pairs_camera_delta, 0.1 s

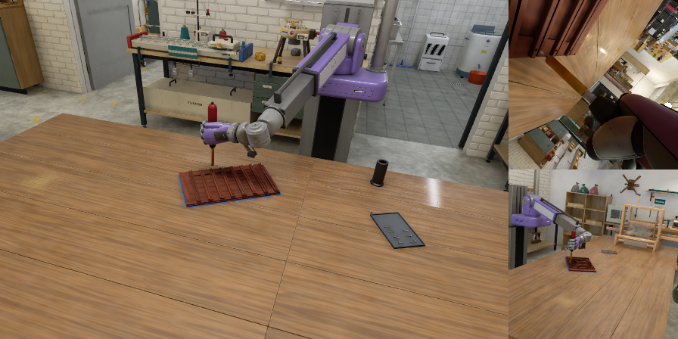R -166 -139 1210, -40 -42 82, -90 34 -27, 0, tips 36 64 103, 19 32 74, 5 29 74, -8 26 68, -20 28 66. Base. Camera 663, 5 -85 -52

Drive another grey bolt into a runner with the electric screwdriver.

position x=+1 y=+0 z=+2 rotation rx=-0.3 ry=+0.1 rz=-0.1 thumb thumb_x=-3 thumb_y=+2 thumb_z=-1 index index_x=+0 index_y=-1 index_z=-4 middle middle_x=+0 middle_y=+0 middle_z=+0 ring ring_x=+0 ring_y=+0 ring_z=-1 little little_x=+2 little_y=+1 little_z=-14 | base forward=+0 left=+0 turn_left=+0.0
